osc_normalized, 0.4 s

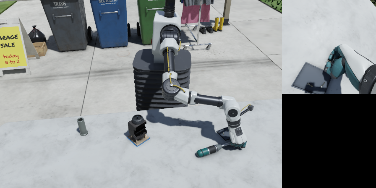R 403 -585 772, -3 40 -92, 46 -81 -37, 2, tips 18 34 106, 18 59 108, 7 43 73, -10 40 65, -21 38 58. Base. Camera 81 -1537 1750, -14 80 -58, 99 14 -6

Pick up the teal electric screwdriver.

[0.027, -0.040, 0.153, 0.000, 0.000, 0.000, 0.97, 0.000, 0.000, 0.000, 0.000, 0.000, 0.000, 0.000, 0.000, 0.000, 0.000, 0.000, 0.000, -0.002, 0.007, 0.008, 0.000, 0.000, 0.000]
